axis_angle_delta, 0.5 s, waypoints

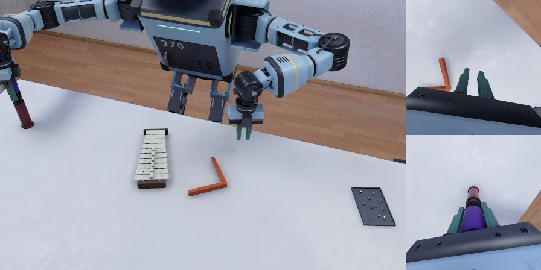R 525 -514 153, 0 0 -100, -86 -50 0, 38. L 420 332 103, 0 0 -100, -36 93 0, 20. Base. Camera 1373 517 965, -70 -25 -67, -33 94 0

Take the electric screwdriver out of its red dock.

right position: -0.2 -0.1 5.3; rotation: -0.13 0.99 0.05 0.3; gripper: 0.1
left position: 0.0 0.0 0.0; rotation: 0.81 -0.58 0.14 0.1
